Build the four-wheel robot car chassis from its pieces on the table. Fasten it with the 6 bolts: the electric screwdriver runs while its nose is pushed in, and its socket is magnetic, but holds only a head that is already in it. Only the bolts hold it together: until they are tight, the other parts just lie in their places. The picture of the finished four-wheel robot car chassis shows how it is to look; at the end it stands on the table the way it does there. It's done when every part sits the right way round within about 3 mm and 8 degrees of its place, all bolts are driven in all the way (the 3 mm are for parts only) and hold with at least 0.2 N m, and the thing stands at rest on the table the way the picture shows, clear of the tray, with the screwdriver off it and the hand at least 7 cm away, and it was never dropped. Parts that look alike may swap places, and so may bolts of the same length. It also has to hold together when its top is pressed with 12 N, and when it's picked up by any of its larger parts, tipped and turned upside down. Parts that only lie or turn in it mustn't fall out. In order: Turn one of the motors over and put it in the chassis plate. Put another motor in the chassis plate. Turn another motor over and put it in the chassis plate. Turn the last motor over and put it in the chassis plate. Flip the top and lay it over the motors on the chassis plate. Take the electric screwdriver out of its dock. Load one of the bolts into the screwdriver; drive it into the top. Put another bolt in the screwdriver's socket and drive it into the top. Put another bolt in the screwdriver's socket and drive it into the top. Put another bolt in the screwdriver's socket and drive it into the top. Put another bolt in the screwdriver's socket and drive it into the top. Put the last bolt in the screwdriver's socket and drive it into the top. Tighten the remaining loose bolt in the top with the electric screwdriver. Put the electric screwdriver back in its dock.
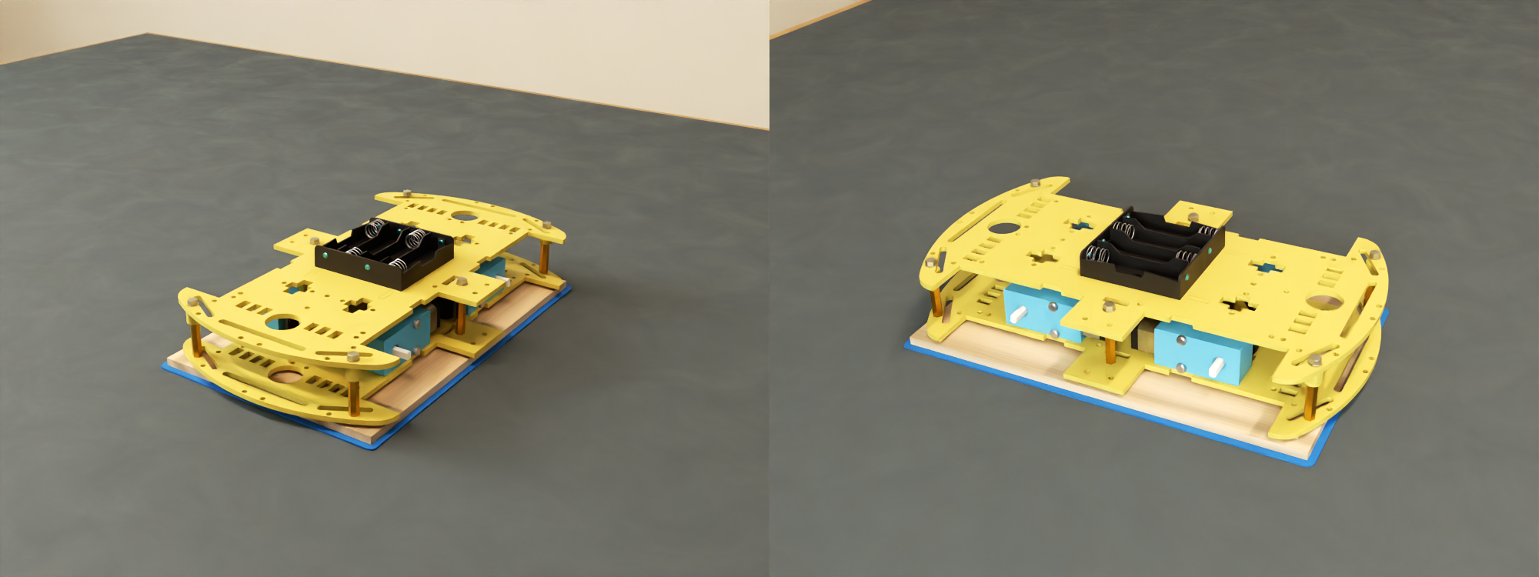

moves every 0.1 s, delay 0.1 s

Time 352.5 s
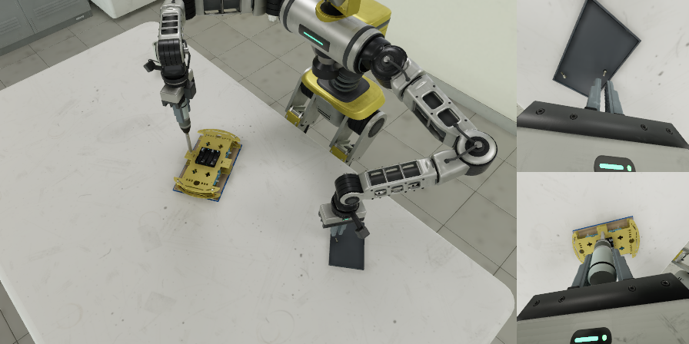C554 R445712454499600500529500596035e442668525 L552760384500600501402500480009e620684394

L500501499499508500505
L501502498499525500500e500496499
L502503498500539500503
L502502497500544500500
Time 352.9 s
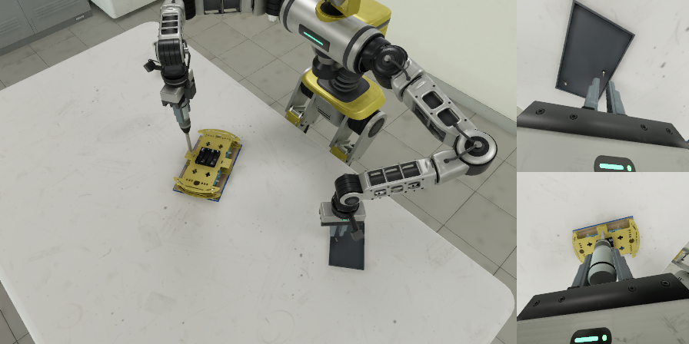C554 R445712454499600500529500596035e442668525 L552760384500600500400500505014e620684393

L502503498500545500500
L502503497500545500500
L502504497500544500504
L502504497500544501500
